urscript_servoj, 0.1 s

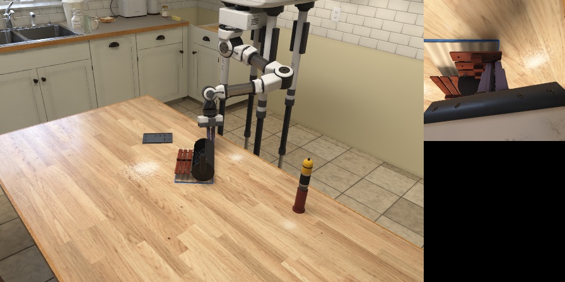R joints -96 80 106 126 124 85 84, 584 248 63, 13 25 -96, -88 47 0, 6. Torso joints 682. Base. Camera 1571 1298 891, -60 -63 -50, -74 67 4
servoj([-1.6746, 1.4006, 1.8535, 2.2002, 2.1618, 1.4779, 1.4592])
rq_move(241)
set_torso([0.682])
set_base([0.000, 0.000, 0.0000])

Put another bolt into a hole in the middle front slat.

servoj([-1.6807, 1.3829, 1.8808, 2.2302, 2.2504, 1.4876, 1.4218])
rq_move(246)
set_torso([0.686])
